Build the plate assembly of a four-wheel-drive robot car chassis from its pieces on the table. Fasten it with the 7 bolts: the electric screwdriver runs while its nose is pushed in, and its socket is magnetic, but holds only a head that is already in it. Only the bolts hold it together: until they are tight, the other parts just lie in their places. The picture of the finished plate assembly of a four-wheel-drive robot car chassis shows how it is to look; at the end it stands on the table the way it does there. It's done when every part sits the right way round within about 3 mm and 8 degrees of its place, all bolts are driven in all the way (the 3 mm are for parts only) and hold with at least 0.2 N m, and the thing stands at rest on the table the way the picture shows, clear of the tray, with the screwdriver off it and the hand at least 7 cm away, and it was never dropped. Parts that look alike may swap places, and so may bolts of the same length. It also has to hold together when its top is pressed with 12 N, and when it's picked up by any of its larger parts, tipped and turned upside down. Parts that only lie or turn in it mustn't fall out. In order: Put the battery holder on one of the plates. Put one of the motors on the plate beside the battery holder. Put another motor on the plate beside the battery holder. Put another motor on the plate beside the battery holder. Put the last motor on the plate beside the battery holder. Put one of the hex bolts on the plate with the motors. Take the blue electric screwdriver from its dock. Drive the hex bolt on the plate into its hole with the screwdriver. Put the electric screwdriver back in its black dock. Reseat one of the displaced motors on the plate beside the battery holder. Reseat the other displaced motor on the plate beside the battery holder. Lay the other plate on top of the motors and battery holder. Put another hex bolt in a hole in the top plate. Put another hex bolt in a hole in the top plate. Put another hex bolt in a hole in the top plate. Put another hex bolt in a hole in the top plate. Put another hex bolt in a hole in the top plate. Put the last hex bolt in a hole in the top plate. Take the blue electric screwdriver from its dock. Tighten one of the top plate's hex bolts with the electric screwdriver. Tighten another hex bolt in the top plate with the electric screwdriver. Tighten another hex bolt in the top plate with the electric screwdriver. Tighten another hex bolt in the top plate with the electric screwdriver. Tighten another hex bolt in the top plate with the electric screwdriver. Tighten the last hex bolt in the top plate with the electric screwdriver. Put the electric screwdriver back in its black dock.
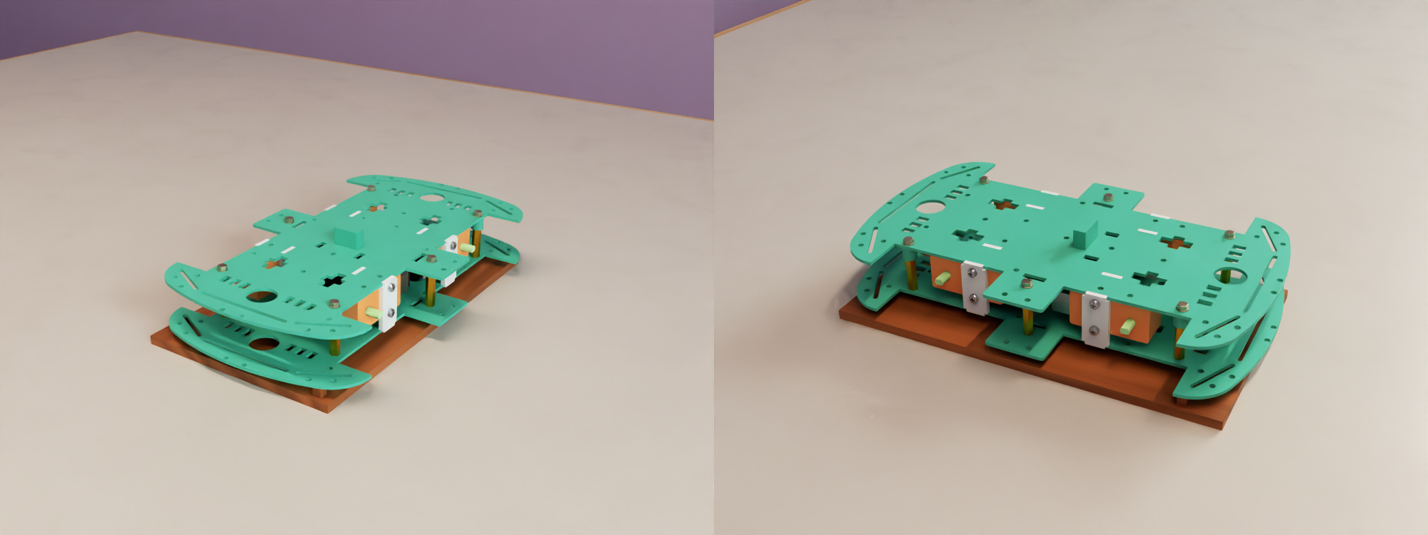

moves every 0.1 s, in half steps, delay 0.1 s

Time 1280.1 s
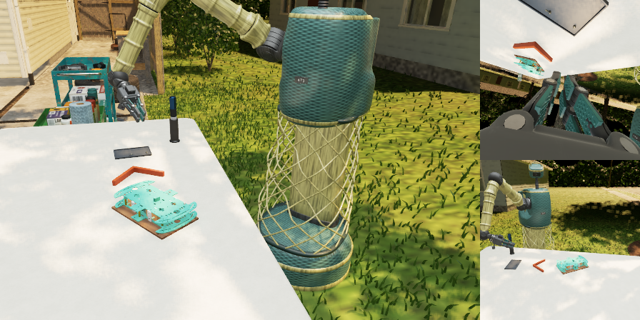C524 R398612609555550433577500563011e428481662

R500550500e480540492
R501566499
R503568497e474554490
R501558499
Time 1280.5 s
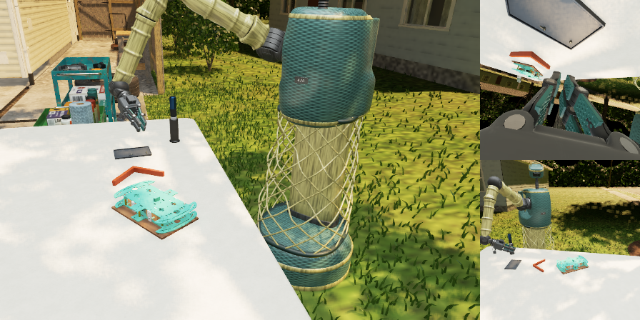C524 R398625609555550433577500563010e423491660

R501542499
R503526500500502500500e491522495
R504512501
R501504501
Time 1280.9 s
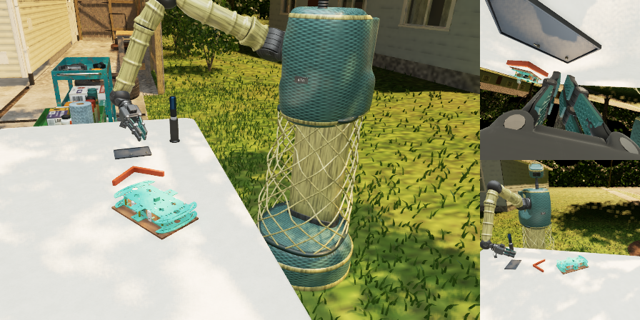C524 R398632609555550433578500563010e421496659

hold
hold
R501498499
hold
hold
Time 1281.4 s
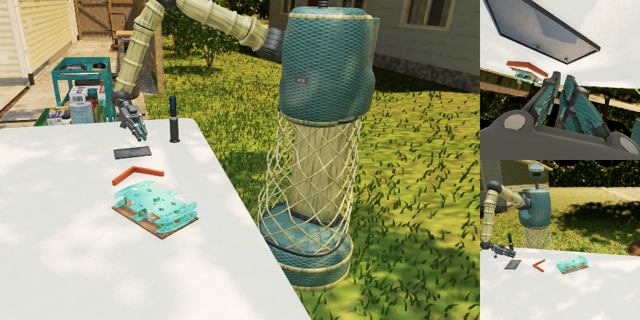C524 R398632609554550433578500563010e421496659

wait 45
R503502497
R507506493
R512516487
R520528481
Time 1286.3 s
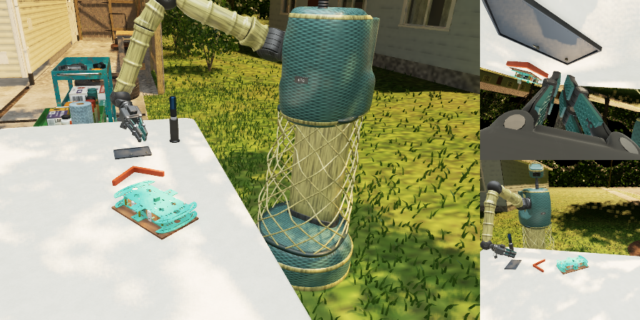C524 R399633608554550433578500563011e421497659

R522536479e495526482
R519536479
R513532485
R507520493
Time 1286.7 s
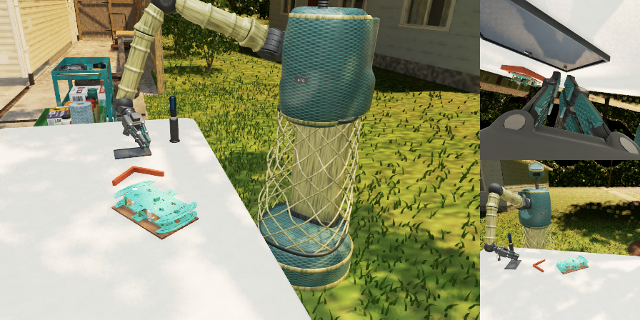C524 R402641603555550433578500563010e419503656

R501510499
R499504501
hold
R500500500500500500495
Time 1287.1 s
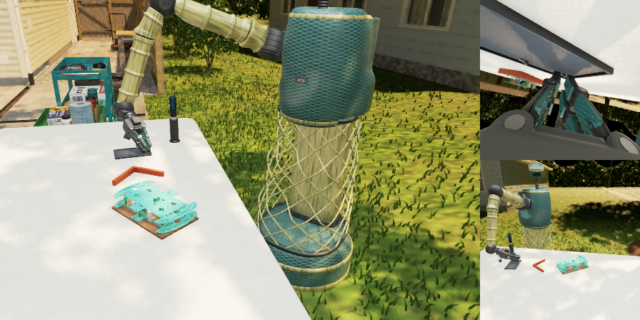C524 R403643603555550433578500563010e419504656

R499498501500500500495
R501500501500500500493
hold
hold
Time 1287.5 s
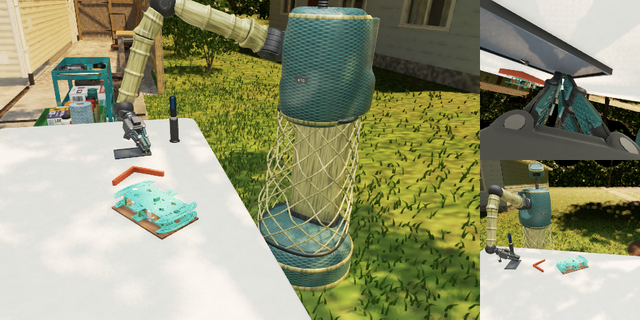C524 R403643603555550433578500563006e419504656

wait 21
R501498499
R500494500
R500482500e507486495
R503466500
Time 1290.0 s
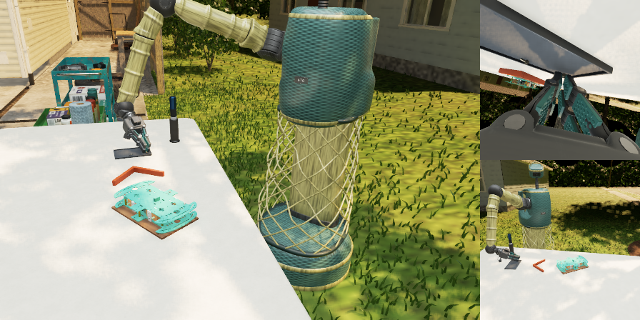C524 R402641603555550433578500563006e419503656

R504448498
R506432497e523446505
R503420497500498500500
R501410499e531430507
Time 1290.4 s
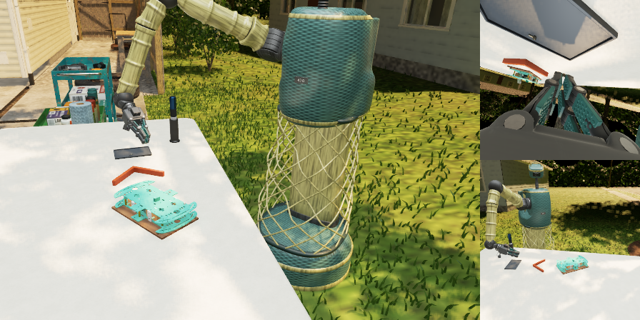C524 R403628603554550433578500563006e424491657

R499414501
R500428500e527448509
R501448501
R500464500
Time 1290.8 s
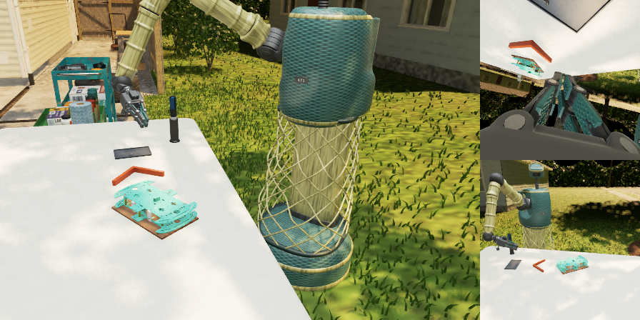C524 R403613603555550433578500563006e429481659

R500480500
hold
hold
hold
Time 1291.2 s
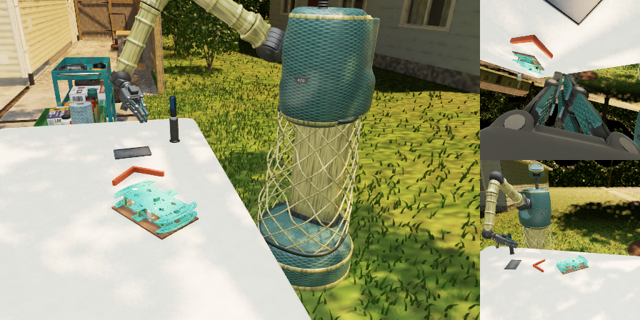C524 R403610603555550433577500563006e431478660

hold
hold
R501498499
R500498494501498501500
R498498485503494503500
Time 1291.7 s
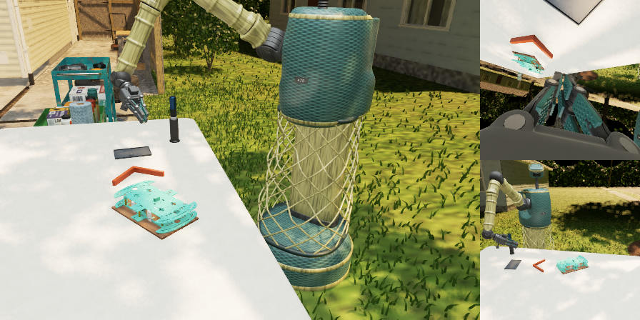C524 R402610603555550433577500564006e431478660

R494500471506490505500
R491500457509484508500e509506460
R490500442512480511500e513506453
R491500430515478516500e517508443
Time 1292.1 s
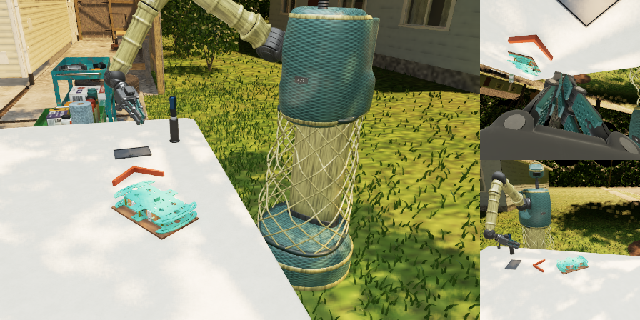C524 R400610594559557443569500572006e433479651

R492502417515476519500e524510435
R494502403517474523500e528514428
R496502391517474526500e533514422
R502504382517474529500e537516418
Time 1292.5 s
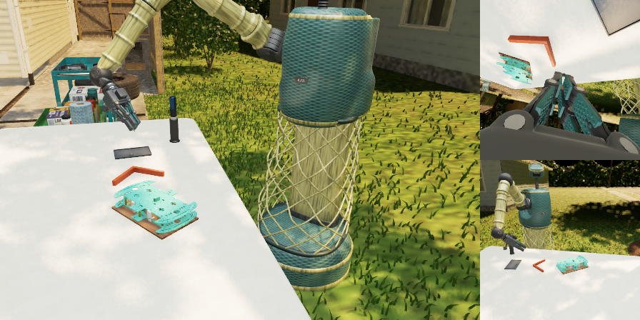C524 R398611574558572463554500584006e438482636

R508504375517476532500e543518417
R515506368516478533500e550520416
R524504364514480535500e554522414
R532504364513482533500e557522417
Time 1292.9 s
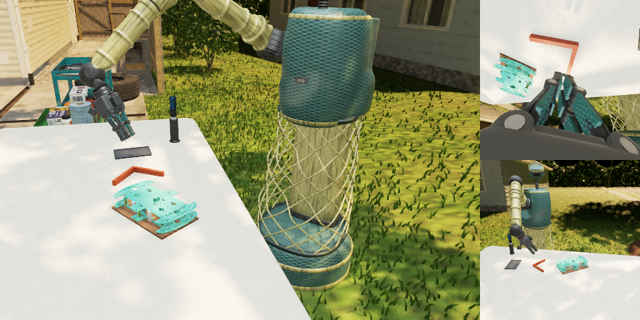C524 R401612546545588482538499592006e448487617

R540504364511484532500e559526418
R545504365509486532500e560530422
R551504370507488531500e563532428
R557504376506488529500e563536431
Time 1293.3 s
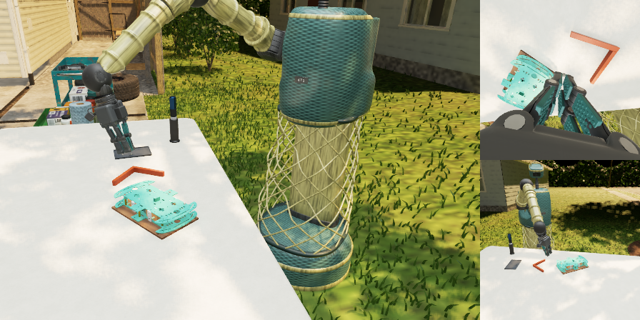C524 R410613517525597494528499596006e461495600

R560500381504490525500e562536435
R562502391504490522500e560540441
R562500399502492521500e556540448
R561502409504494520500e552540455
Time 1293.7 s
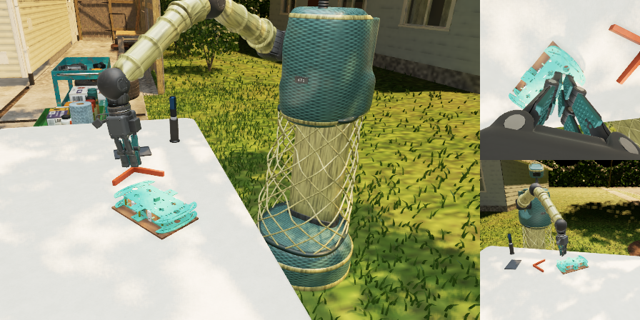C524 R423613493508600499521499598006e474504587

R557498420501494517500
R551498433501494514500e541536467
R543500447501496511500
R531498460500498508500
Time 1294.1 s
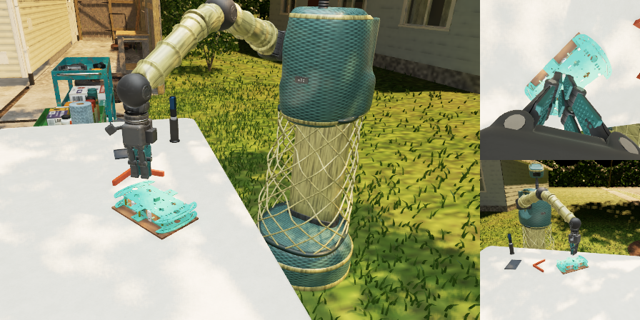C524 R433613479498600501517500599006e481510581

R524498473500498506500
R515498484e503510494
hold
hold
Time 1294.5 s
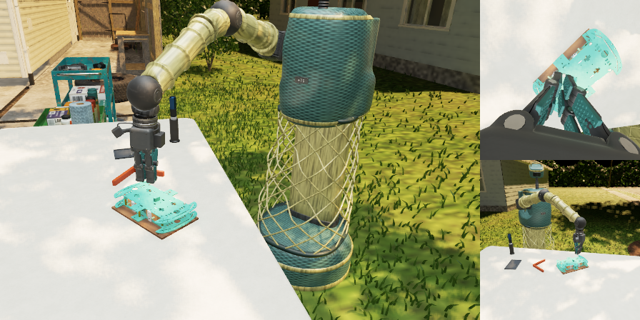C524 R437613474495600501516500599006e485514577

R501502501
hold
hold
hold
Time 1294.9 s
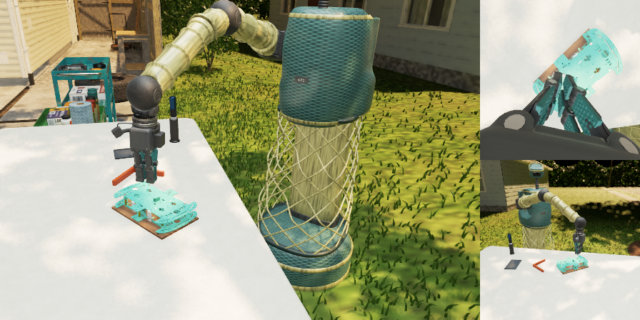C524 R437613474495600501516500599006e485514578

R500506500
R501514501
R503532500
R503548497
R501560499
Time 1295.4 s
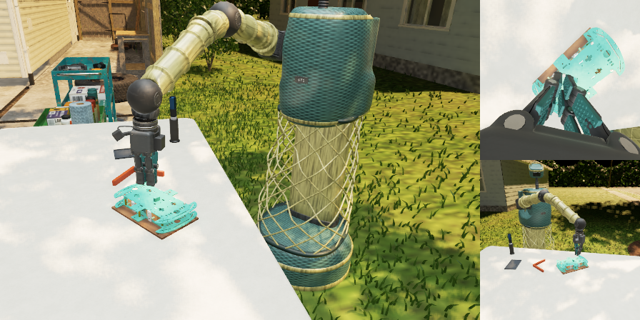C524 R437618474495600501516500599006e484519577

R499560499
R500546500
R500528500
R501512499
